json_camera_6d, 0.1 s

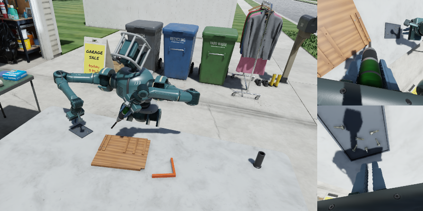R -600 117 1484, -36 63 68, -64 37 -68, 10. L -208 46 1258, -59 61 54, -55 -79 29, 35. Base. Camera 930, 4 -86 -51
{"right": {"position": [-0.600, 0.117, 1.484], "rotation": [0.680, 0.682, -0.269, -0.637, 0.368, -0.677], "gripper": 0.010}, "left": {"position": [-0.208, 0.046, 1.258], "rotation": [-0.597, 0.124, -0.792, -0.547, -0.785, 0.289], "gripper": 0.035}, "base": [0.000, 0.000, 0.000]}

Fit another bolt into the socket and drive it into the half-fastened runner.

{"right": {"position": [-0.604, 0.120, 1.489], "rotation": [0.681, 0.682, -0.268, -0.636, 0.368, -0.679], "gripper": 0.010}, "left": {"position": [-0.208, 0.045, 1.258], "rotation": [-0.597, 0.123, -0.793, -0.546, -0.786, 0.289], "gripper": 0.000}, "base": [0.000, 0.000, 0.000]}
